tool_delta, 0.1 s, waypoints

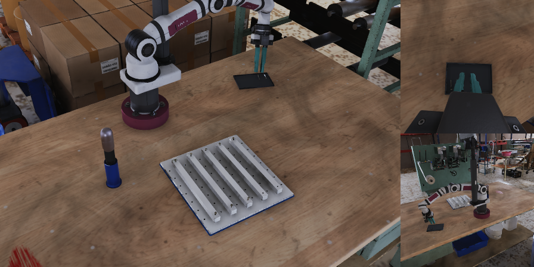R 264 909 1460, -3 91 -42, -99 -10 -13, 13. Camera 968, 2 65 76, 100 -3 0

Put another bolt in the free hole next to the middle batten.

R458485509510500506500
